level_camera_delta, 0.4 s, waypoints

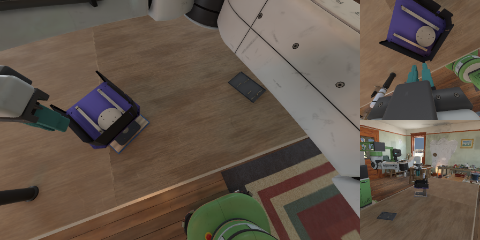R -258 253 92, 0 100 0, 100 0 -5, 14. Base. Head -20 68. Camera 510, 0 93 37, 100 0 0

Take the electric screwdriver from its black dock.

R499500500500500500500 B481569500 E499500
